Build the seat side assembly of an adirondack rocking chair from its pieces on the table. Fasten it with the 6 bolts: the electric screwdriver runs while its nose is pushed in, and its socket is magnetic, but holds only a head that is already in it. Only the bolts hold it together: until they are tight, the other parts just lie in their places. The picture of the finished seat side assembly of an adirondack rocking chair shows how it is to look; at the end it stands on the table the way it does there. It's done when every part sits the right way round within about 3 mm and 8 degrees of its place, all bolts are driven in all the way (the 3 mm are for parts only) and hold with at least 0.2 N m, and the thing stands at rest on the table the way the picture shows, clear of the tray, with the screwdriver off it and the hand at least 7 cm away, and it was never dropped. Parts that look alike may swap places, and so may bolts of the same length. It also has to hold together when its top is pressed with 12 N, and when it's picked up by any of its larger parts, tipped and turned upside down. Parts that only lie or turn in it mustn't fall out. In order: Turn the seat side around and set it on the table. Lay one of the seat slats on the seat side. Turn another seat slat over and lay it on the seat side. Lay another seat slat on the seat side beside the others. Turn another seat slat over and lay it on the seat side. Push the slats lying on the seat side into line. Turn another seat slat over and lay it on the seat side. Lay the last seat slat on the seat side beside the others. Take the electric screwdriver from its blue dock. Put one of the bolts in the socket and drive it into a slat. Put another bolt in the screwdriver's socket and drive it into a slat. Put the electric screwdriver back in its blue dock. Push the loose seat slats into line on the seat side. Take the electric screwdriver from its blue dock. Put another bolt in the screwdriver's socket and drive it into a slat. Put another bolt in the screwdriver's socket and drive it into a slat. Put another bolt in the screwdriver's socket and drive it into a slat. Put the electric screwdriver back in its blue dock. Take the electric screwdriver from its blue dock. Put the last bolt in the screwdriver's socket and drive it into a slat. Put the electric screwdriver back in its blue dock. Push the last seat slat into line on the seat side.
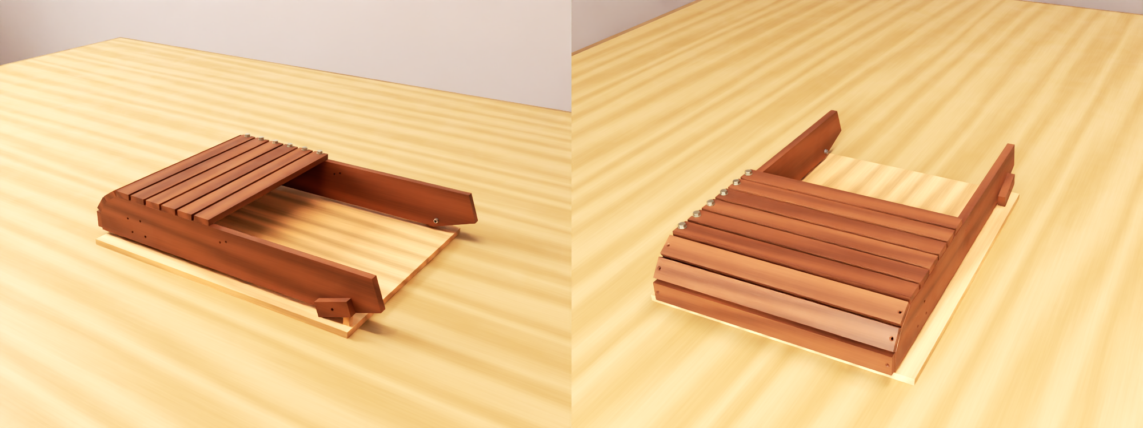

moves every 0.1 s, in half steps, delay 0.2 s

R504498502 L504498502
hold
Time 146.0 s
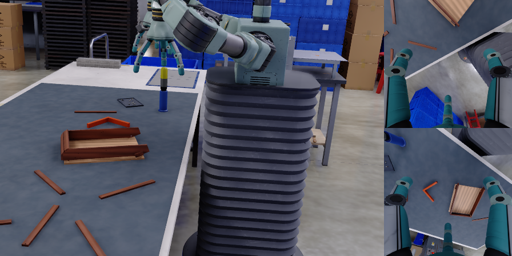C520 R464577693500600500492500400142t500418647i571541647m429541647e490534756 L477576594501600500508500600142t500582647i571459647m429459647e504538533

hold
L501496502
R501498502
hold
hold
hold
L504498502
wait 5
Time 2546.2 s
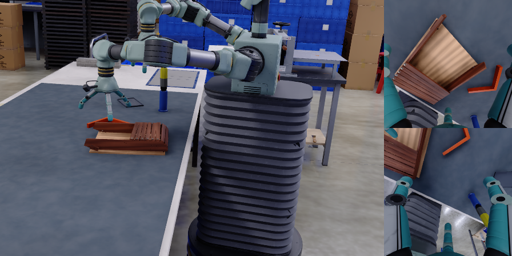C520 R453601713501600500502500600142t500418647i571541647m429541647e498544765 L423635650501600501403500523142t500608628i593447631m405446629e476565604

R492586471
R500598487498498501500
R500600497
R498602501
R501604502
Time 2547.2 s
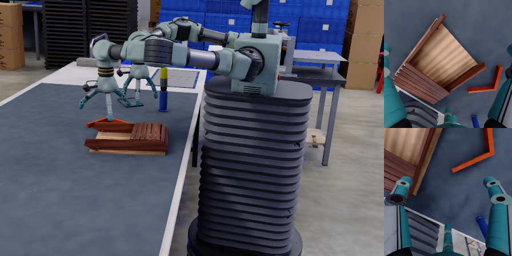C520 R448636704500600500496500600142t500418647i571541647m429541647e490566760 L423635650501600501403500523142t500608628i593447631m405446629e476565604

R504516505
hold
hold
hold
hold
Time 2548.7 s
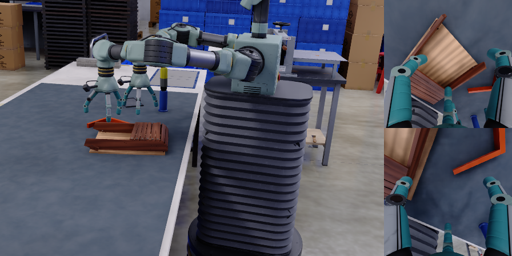C520 R448642705500600500496500600142t500418647i571541647m429541647e490569761 L423635650501600501403500523027t500553650i506499638m495498638e476565604

Lt500482492i493481397m507486395
Lt500490494i498479402m507485401
Lt500488493i497479407m512486403
Lt500492495i498481410m512487407
Lt500496498i511490465
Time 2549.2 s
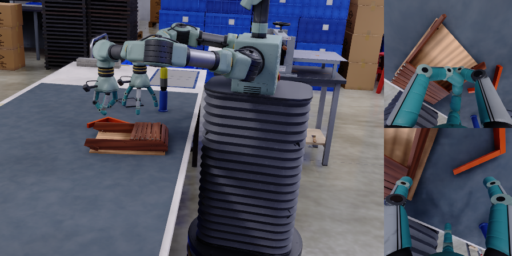C520 R448642705500600500496500600142t500418647i571541647m429541647e490569760 L423635650501600501403500523004t500504638i486509556m503508600e476565604

Li516488467
Li517488467m489486442
hold
hold
hold
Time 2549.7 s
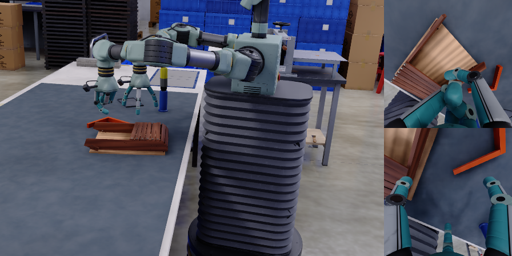C520 R448642704500600500496500600142t500418647i571541647m429541647e490569760 L423635650501600501403500523012t500501636i482511555m514514579e476565604

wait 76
R503500500 L503504503
R503504500 L503516503
R504512499 L501536502
R504520499 L501554502
R506528498 L501568502
R507532497 L501574502
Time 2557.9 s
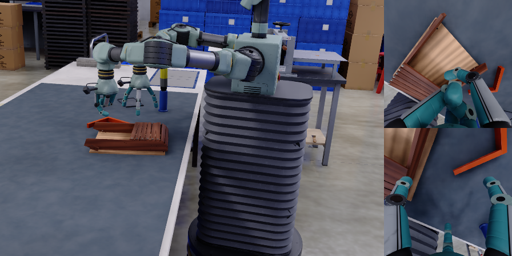C520 R449644704500600500496500600142t500418647i571541647m429541647e490571760 L423639650501600501403501522012t500500636i481511555m514514579e476567604

R506530495 L501576502
R506524495 L501572502
R503514497 L501564502
R504508499 L504552502
L504536502
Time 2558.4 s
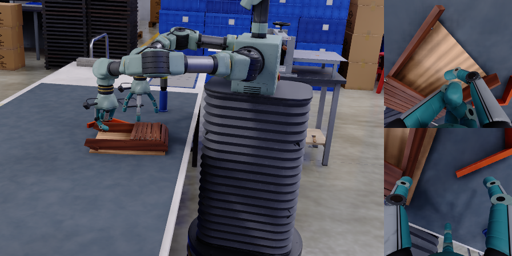C520 R449650703500600500496500600142t500418647i571541647m429541647e489574759 L423654650501600501403501523012t500500636i481511555m514514579e474576606

L504520502
L503508500
hold
hold
hold
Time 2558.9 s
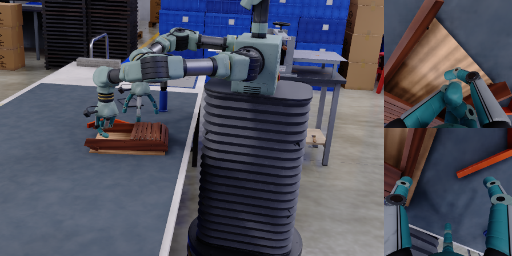C520 R449650703500600500496500600142t500418647i571541647m429541647e489575759 L423659650501600501403500523012t500500636i481511555m514514579e474579606

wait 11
L504498502
L504500502
L503504500
L503506500
L503506500
L504506499
L506504501
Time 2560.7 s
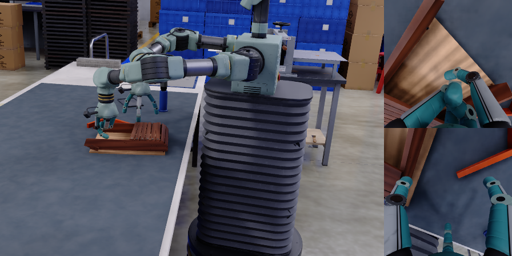C520 R449650703500600500496500600142t500418647i571541647m429541647e489575759 L423661650501600501403500522012t500500636i481511555m514514579e474579606

L504504502
L503504503
L501506502
L501506502
L503506500
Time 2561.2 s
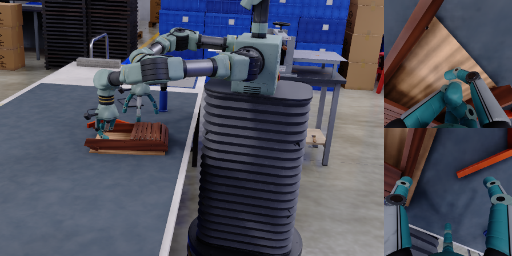C520 R449650703500600500496500600142t500418647i571541647m429541647e489575759 L423662650501600501403500522012t500500636i481511555m514514579e473580606

L501506502
L503508500
L503508500
L503508500
L503508500
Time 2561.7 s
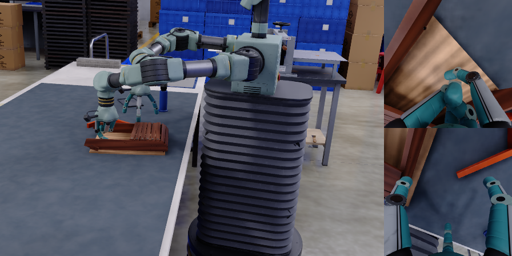C520 R449650703500600500496500600142t500418647i571541647m429541647e489575759 L423664650501600501403500523012t500500636i481511555m514514579e473582606

L503510500
L506512501
L506514501
L507514499t500502502
L507518499t500503503
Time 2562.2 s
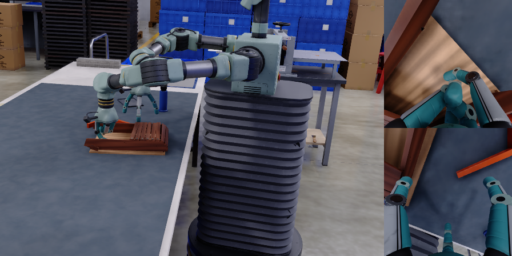C520 R449650703500600500496500600142t500418647i571541647m429541647e489575759 L422665650500600501403500522013t500499634i481511555m514514579e473582606

L507520499499500498500
L509522498
L503498500500500500500
L503496500
Lt500505506
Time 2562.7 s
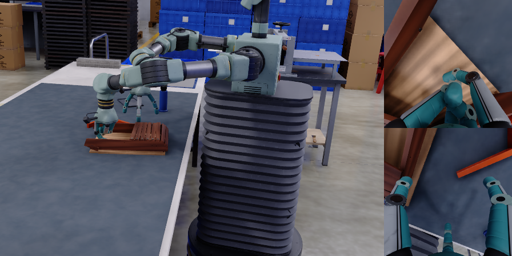C520 R449650703500600500496500600142t500418647i571541647m429541647e489575759 L422666650499600501403499522014t500497631i481511555m514514579e473583607

Lt500506507
Lt500507507
Lt500508508
hold
Lt500508507
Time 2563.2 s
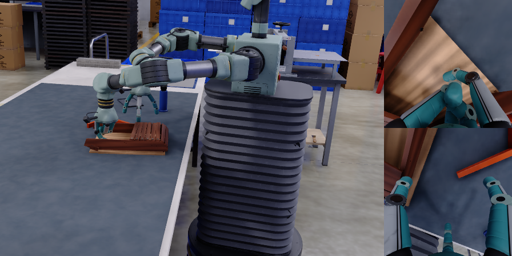C520 R449650703500600500496500600142t500418647i571541647m429541647e489575759 L422665650500600501403499522013t500498634i481511555m514514579e473582607

Lt500509507
hold
Lt500510507
hold
Lt500511507
hold
Lt500511507
hold
hold
hold
Lt500510507
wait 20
Lt500510506
hold
hold
hold
hold
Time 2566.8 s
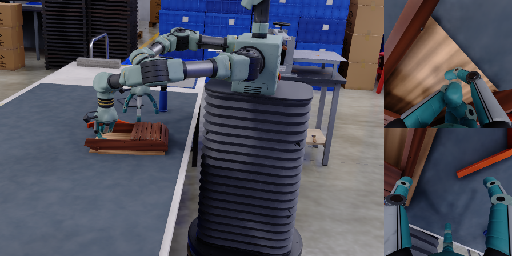C520 R449650703500600500496500600142t500418647i571541647m429541647e489575759 L422665650499600501403499522013t500501636i481511555m514514579e473582607

hold
hold
hold
Lt500508507
hold
hold
Lt500508506
hold
hold
Lt500508506
hold
hold
hold
Lt500507506
hold
Lt500507505
hold
hold
hold
hold
hold
Lt500507505
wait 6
Lt500506505
hold
hold
hold
hold
hold
Lt500506504
L503506500
L503508500
R502500499 L503512500
R502502499 L503514500
R500504497
L504514499
R499500496
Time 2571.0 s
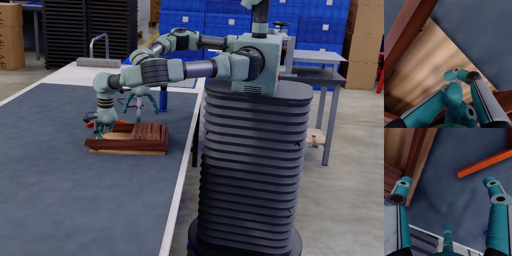C520 R449651703500600500496500600142t500418647i571541647m429541647e489575759 L422665650499600501403499522012t500500634i481511555m514514579e473582607

R501498494
R501498494
R501498494 Lt500507507
hold
R500498497 Lt500508507
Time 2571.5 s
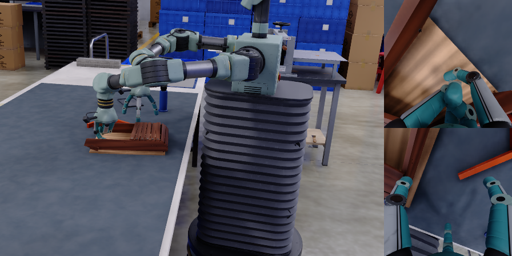C520 R449651702500600500496500600142t500418647i571541647m429541647e489576757 L422665650499600501403499522012t500499634i481511555m514514579e473583607

hold
Lt500508508
hold
Rt500499499 Lt500509508
Lt500509508
Rt500498499
hold
Lt500510508
hold
Lt500510509
Rt500497499
hold
Lt500511509
hold
Rt500497499
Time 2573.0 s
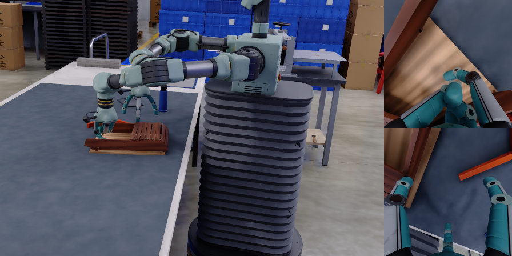C520 R449651701500600500496500600142t500419647i571541647m429541647e489576757 L422665650499600501403499522012t500500635i481511555m514514579e473583607

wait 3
R502498499t500496499 Lt500512509
hold
R502498496t500496498
hold
R502498493
Lt500512509
R501500494t500494498
Rt500493497
Lt500513509
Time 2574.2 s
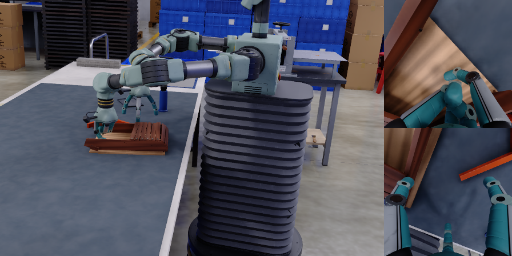C520 R449651701500600500496500600142t500421647i571541647m429541647e489576756 L422665650499600501403499522012t500500635i481511555m514514579e473583607

Rt500492497
Rt500491497
Rt500491496
Rt500490496
Lt500512509
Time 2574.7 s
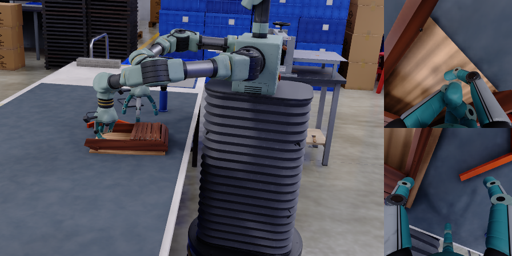C520 R449651701500600500496500600142t500420648i571541647m429541647e489576756 L422665650499600501403499522012t500500635i481511555m514514579e473583607

Rt500490496
Rt500489495
hold
Rt500489495
hold
Rt500488495
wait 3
Rt500488495
hold
Rt500488494
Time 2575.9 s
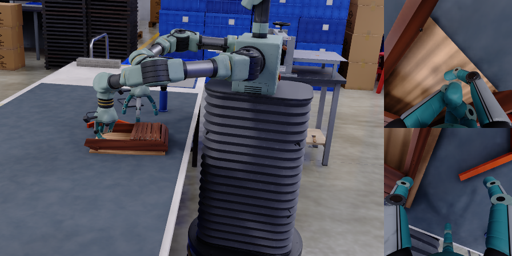C520 R449651701500600500496500600142t500419647i571541647m429541647e489576756 L422665650499600501403499522012t500500635i481511555m514514579e473583607

hold
Rt500487494 Lt500513510
hold
Rt500488495
hold
hold
hold
hold
hold
hold
hold
hold
hold
Rt500489495
hold
Lt500512509
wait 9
Rt500489495
hold
hold
hold
hold
hold
hold
Rt500489495
hold
hold
hold
hold
hold
Rt500489495
hold
hold
Rt500490495
hold
hold
Rt500490496
hold
hold
Rt500491497
hold
hold
hold
hold
hold
hold
hold
Rt500490496
hold
hold
Rt500490495
hold
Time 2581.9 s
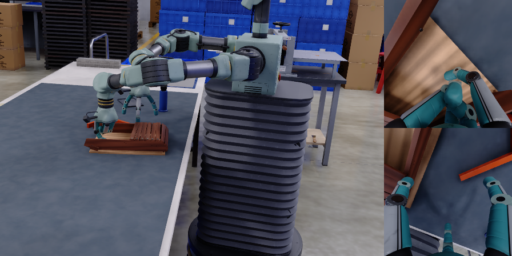C520 R449651701500600500496500600142t500420647i571541647m429541647e489576756 L422665650499600501403499522012t500500635i481511555m514514579e473583607

Rt500489495
hold
hold
hold
hold
hold
hold
hold
Rt500490496
hold
hold
Rt500490495
hold
hold
hold
hold
Rt500490496
hold
hold
Rt500491496
Rt500491497
hold
hold
Rt500491496
hold
hold
hold
Rt500490496
hold
hold
hold
hold
hold
Rt500490495
hold
hold
hold
Rt500490496
hold
Rt500491497
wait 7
Rt500490496
hold
Rt500490495
hold
hold
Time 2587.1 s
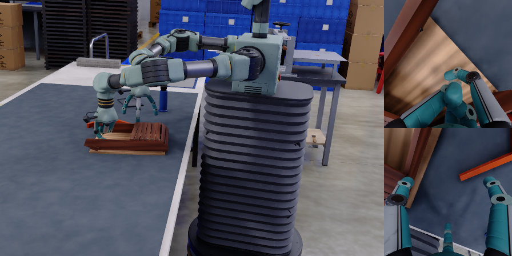C520 R449651701500600500496500600142t500420647i571541647m429541647e489576756 L422665650499600501403499522012t500500635i481511555m514514579e473583607

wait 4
R501498494t500491496
Rt500491497
R498498494
Rt500491497
R496500495
R495500497t500491496
hold
R496498495
hold
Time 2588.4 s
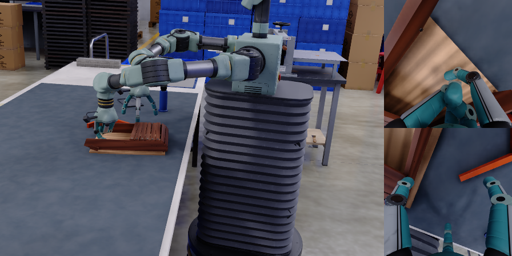C520 R448651701500600500496500600142t500420647i571541647m429541647e489576756 L422665650499600501403499522012t500500635i481511555m514514579e473583607

hold
hold
hold
Rt500490496
hold
Lt500511509
hold
hold
hold
Lt500512509
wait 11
Lt500513509
Rt500490495
hold
hold
hold
Rt500490496
Rt500490497
Rt500491497
Rt500491497
hold
hold
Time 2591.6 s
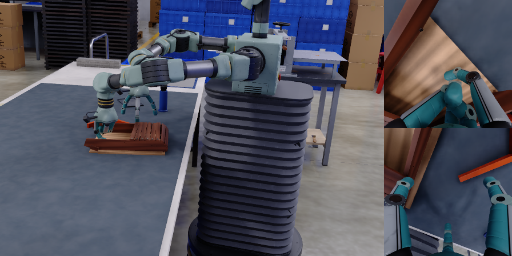C520 R448651701500600500496500600142t500420647i571541647m429541647e489576755 L422665650499600501403499522012t500500635i481511555m514514579e473583607

hold
hold
hold
hold
hold
hold
hold
hold
hold
hold
hold
hold
hold
Lt500512509
hold
hold
hold
hold
hold
hold
Rt500490496
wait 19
Rt500490496
hold
hold
hold
hold
Rt500489495
hold
hold
R498498494
hold
hold
hold
hold
hold
R498498494
hold
hold
Rt500489496
hold
hold
hold
Rt500489495
hold
Rt500488494
hold
hold
hold
hold
hold
hold
hold
hold
hold
hold
Rt500489495
hold
Rt500489496
hold
Rt500489496
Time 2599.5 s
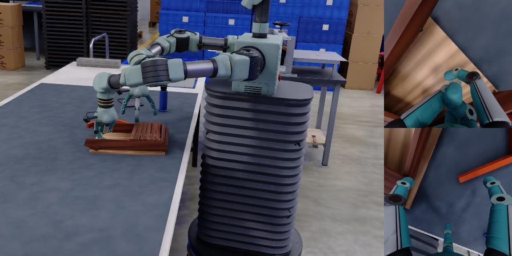C520 R448651701500600500496500600142t500420647i571541647m429541647e489576755 L422665650499600501403499522012t500500635i481511555m514514579e473583607

hold
hold
hold
hold
hold
hold
hold
hold
Rt500488495
hold
hold
hold
hold
Rt500488494
hold
hold
hold
hold
Rt500488495
hold
Rt500489496
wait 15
Lt500513509
hold
hold
hold
Rt500488495
hold
hold
Lt500512509
hold
hold
hold
hold
hold
hold
hold
hold
hold
hold
hold
Rt500488494
hold
hold
hold
Rt500488495 L506516501
Rt500488496 L506518501
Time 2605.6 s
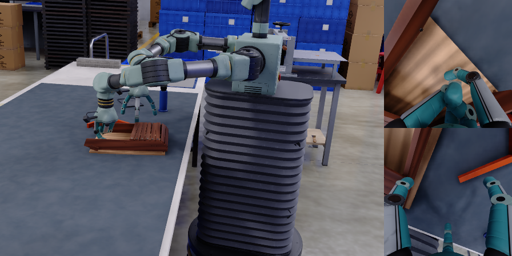C520 R448651701500600500496500600142t500420647i571541647m429541647e489576755 L422665650499600501403499522012t500500635i481511555m514514579e473583607

R499498493t500489496 L506520501
R498498491 L504520502
hold
R500498490
R500498490
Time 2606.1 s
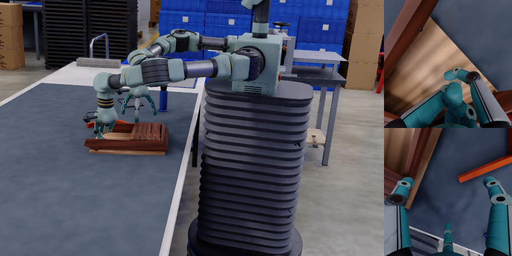C520 R448651701500600500496500600142t500421647i571541647m429541647e489576755 L422665650499600501402499522012t500500635i481511555m514514579e473583607

R498498491 L506520501
R497498490
Rt500487495
Lt500513510
hold
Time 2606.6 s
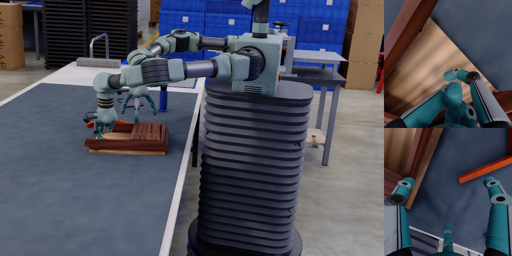C520 R447651700500600500496500600142t500422648i571541647m429541647e489576754 L422665650499600501402498522012t500500635i481511555m514514579e473583607

Rt500486494
Rt500485493
Lt500514510
hold
Rt500484493
hold
hold
hold
Rt500484493
hold
Rt500483492
hold
Lt500515510
R498498491
hold
hold
hold
hold
hold
Rt500484493
hold
Lt500514511
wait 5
Lt500515511
hold
hold
hold
hold
Rt500484494
hold
hold
Rt500484492
